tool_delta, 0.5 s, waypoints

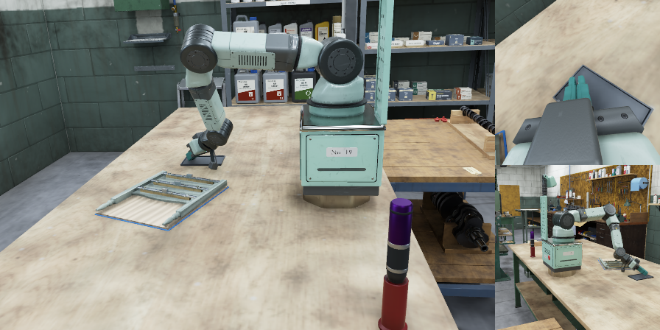R -229 501 1553, -55 56 63, 75 0 66, 5. Camera 1284, -2 33 94, 100 5 0

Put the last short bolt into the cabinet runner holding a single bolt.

R509500494500500500497
